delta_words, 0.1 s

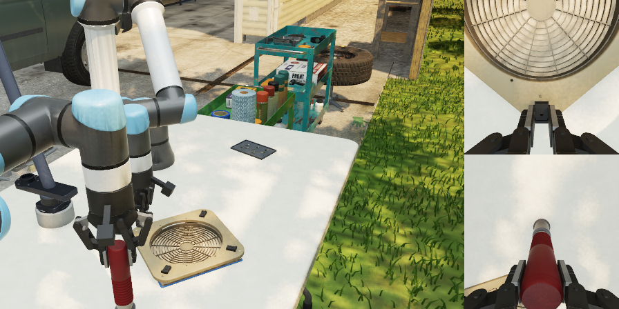R -200 516 645, 0 100 0, -99 0 -12, 35. L -227 657 971, 0 100 0, -30 0 -96, 15. Camera 732, 0 44 90, 100 -1 0

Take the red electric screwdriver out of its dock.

R right 0 close 10 L right 0 tipaway 0 close 15
